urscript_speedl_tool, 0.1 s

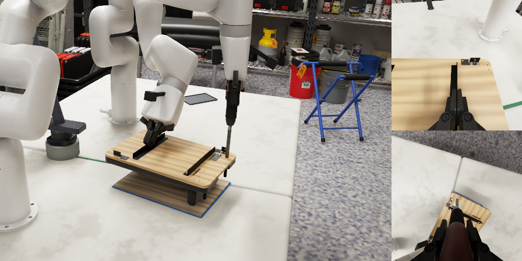R 112 331 992, 5 100 0, 0 0 -100, 33. L -99 484 1031, -33 70 -63, -89 -1 45, 1. Camera 610, 2 40 91, 100 -5 0

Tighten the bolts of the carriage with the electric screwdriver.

speedl(in_tool([0.000, 0.000, 0.000, 0.00, 0.00, 0.00]), a=5) # right
rq_move(255) # right
speedl(in_tool([0.000, 0.000, 0.000, 0.00, 0.00, 0.00]), a=5) # left
rq_move(255) # left
